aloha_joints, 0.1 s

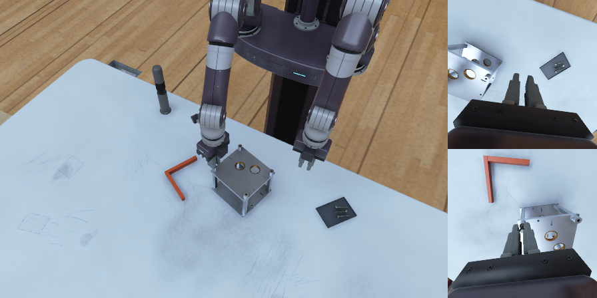R joints -18 37 43 60 -1 39 -60, 504 -48 930, 1 0 -100, -98 21 -2, 11. L joints 4 14 47 98 0 21 0, 382 211 957, -1 -1 -100, -8 100 -1, 16. Torso joints 797. Base. Camera 1017 290 1863, -50 -29 -81, -50 87 0
[0.070, 0.237, 0.825, 1.715, 0.009, 0.367, -0.007, 0.17, -0.311, 0.647, 0.754, 1.041, -0.016, 0.675, -1.040, 0.11, 0.797, 0.000, 0.000, 0.000]

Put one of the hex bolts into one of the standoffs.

[0.070, 0.237, 0.825, 1.715, 0.009, 0.367, -0.007, 0.17, -0.311, 0.659, 0.755, 1.036, -0.016, 0.667, -1.040, 0.00, 0.797, 0.000, 0.000, 0.000]
